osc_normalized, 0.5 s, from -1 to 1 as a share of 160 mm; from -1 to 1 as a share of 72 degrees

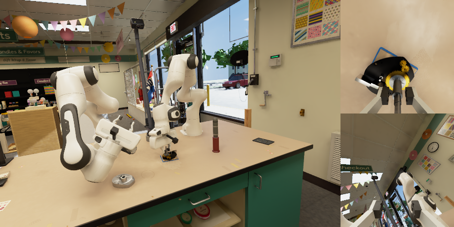R 522 -266 1061, -19 60 78, 43 76 -48, 46. L 387 -29 816, 12 5 -99, 36 -93 0, 26. Camera 1318 -375 1227, -91 38 -18, 40 91 -7

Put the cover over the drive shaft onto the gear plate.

[0.000, 0.000, 0.000, 0.000, 0.000, 0.000, -0.16, 0.002, 0.005, 0.226, 0.000, 0.000, 0.000, 0.34]
